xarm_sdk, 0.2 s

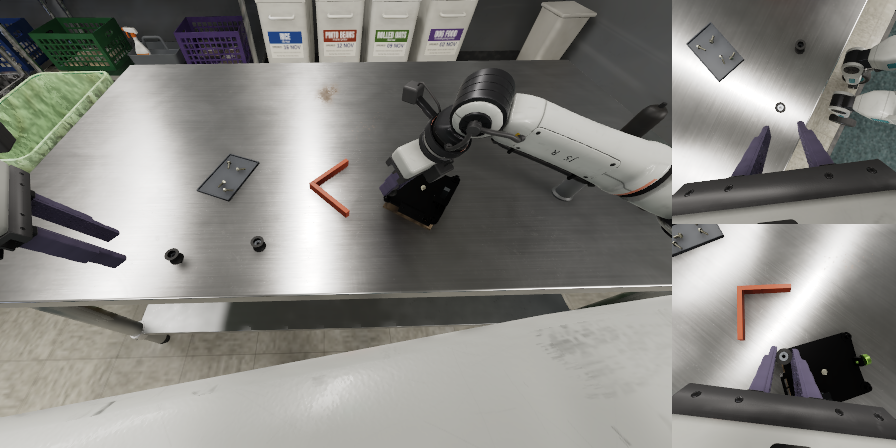R 493 -197 73, 36 15 -92, 38 -93 -1, 26. L 402 326 117, 11 -23 -97, -90 -44 0, 50. Camera 140 -12 482, 55 -9 -83, -17 -99 0
right.set_servo_cartesian([492.6, -196.9, 72.6, -179.5, -23.2, 21.9])
right.set_gripper_position(175)
left.set_servo_cartesian([401.8, 326.0, 116.9, 179.9, -14.6, -63.7])
left.set_gripper_position(332)

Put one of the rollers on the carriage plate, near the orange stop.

right.set_servo_cartesian([492.7, -195.4, 59.2, -179.6, -23.2, 21.9])
right.set_gripper_position(109)
left.set_servo_cartesian([401.8, 326.0, 116.9, 179.9, -14.6, -63.8])
